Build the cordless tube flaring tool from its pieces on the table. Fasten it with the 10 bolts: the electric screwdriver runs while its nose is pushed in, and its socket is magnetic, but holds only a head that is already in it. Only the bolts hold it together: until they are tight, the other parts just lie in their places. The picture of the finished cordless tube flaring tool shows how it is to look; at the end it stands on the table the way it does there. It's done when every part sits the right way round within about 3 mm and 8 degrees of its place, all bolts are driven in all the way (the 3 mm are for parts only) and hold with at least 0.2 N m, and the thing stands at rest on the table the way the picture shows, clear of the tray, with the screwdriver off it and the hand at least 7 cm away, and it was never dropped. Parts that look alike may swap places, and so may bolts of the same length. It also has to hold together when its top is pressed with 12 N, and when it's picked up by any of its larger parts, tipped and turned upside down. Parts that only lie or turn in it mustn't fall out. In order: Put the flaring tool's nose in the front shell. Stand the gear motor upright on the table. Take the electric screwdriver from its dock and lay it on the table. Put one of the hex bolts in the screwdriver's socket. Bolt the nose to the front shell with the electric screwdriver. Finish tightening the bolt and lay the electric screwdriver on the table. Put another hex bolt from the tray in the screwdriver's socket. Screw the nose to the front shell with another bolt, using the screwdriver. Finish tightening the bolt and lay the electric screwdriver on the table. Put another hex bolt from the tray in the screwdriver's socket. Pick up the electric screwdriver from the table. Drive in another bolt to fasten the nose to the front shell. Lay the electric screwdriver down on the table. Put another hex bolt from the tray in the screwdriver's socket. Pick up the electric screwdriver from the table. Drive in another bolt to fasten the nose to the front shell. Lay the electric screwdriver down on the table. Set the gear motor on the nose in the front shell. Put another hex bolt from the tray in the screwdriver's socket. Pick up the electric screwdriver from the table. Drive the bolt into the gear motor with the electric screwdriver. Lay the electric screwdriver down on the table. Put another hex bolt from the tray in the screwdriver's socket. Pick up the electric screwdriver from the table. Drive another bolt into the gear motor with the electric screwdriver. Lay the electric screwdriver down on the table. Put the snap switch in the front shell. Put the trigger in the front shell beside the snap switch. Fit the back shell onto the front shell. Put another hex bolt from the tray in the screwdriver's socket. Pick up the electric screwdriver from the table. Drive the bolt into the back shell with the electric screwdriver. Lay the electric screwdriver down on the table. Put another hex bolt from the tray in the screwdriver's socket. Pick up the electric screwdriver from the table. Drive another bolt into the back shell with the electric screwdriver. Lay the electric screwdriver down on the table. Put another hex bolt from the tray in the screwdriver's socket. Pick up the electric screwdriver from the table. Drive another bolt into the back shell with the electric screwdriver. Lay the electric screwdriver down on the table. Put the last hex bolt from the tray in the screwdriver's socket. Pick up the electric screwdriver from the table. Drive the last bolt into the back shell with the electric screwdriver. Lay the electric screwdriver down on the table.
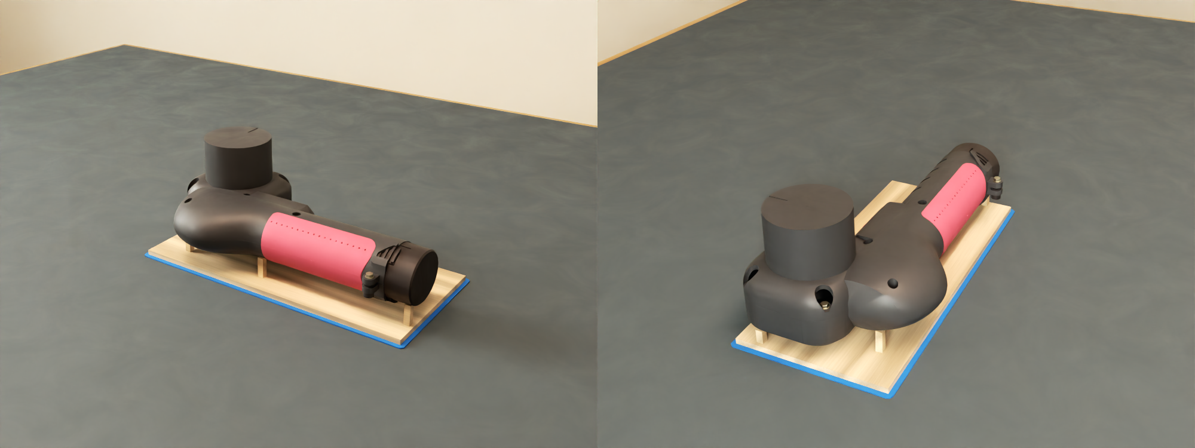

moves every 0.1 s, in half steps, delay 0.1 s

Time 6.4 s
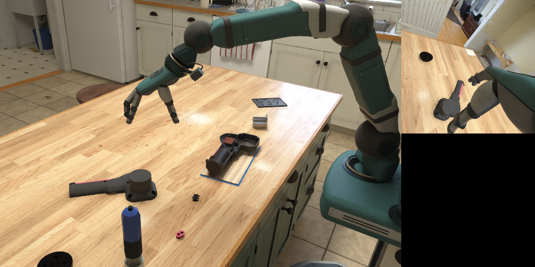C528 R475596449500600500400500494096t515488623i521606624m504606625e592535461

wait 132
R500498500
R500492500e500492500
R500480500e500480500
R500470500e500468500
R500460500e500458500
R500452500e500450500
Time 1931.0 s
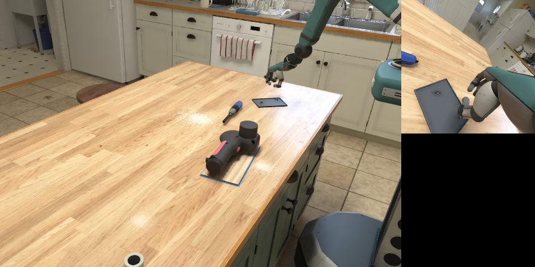C528 R594642645492600497442498581008t518530606i518563608m506543574e641510599

Rt500497501i499504502m500500499
R502500500500500500500t500496503m500500502
hold
R500500500
hold
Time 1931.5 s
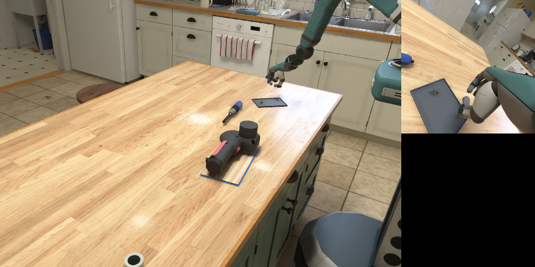C528 R595643646491600498444496583006t518532606i518562608m506543574e641511600

hold
hold
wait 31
Rt500496500i500503500
R495508493500498500500t499494501i499505500
R485518487500496500500
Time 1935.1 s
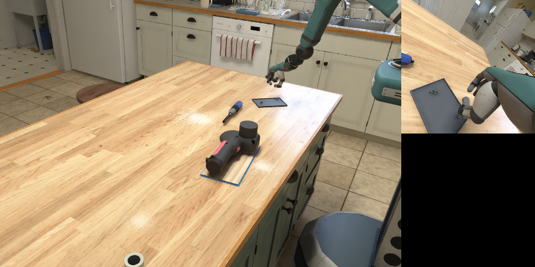C528 R594643646491600498444496582009t518530606i518564608m506543574e641511600

R472528477500492498500t500498500
R464534473500488498500
R463538469500488498500
R467540469500488498500
R465540469500488498500
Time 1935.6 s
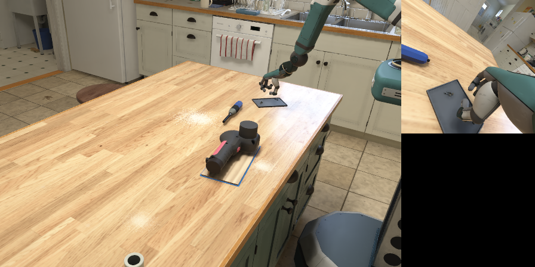C528 R587651640492600497437498577013t518527606i517568608m506543574e635517599

R465540469500490498500
R472534477500494500500
R485530489500496500500
R496522498
R500514500
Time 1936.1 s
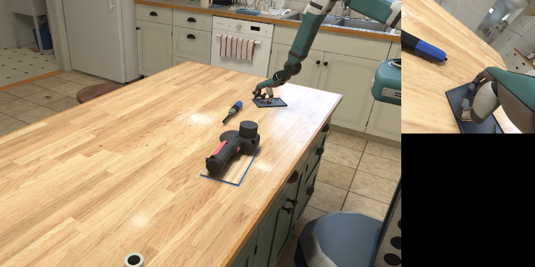C528 R581661635494600496431499573013t518527606i517568608m506543574e629526598

R506506501
R512502499500502500500
R518500498
R522500496500504500500t499499500
R521494494
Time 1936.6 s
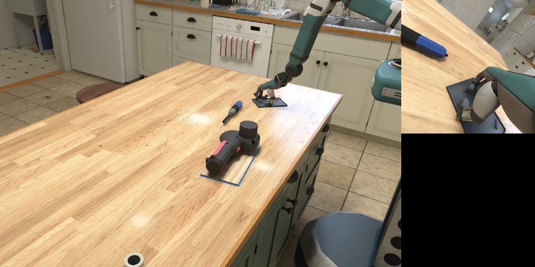C528 R584662634494600496433499574013t518527606i517568608m506543574e629526599

R514488495
R506484497
R502484498
hold
R500496500500500500500
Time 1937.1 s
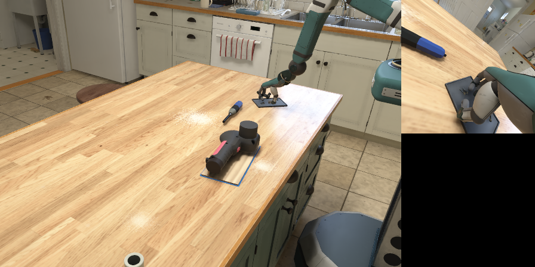C528 R586658633494600496433498574014t517526606i517568608m506543574e631522599

hold
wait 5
R504496504500502500500t501505500i501495500
R511486513500504500500
R518472524500508502500
R523456532500510502500t500499499i500499499
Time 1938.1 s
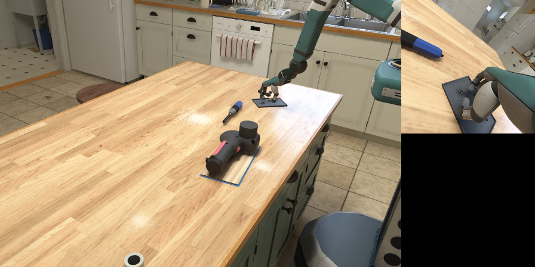C528 R588655636493600497435498576008t518530606i518563608m506543574e633520599

R527448537500510502500t500503498i500495497m500500498
R529444539500512502500t500508497i501491496m500500497
R527452537502512502500t501510496i502490495m500500497
R523470530500508502500t500498502i499503502m500500502
R516488522500506500500m500500502
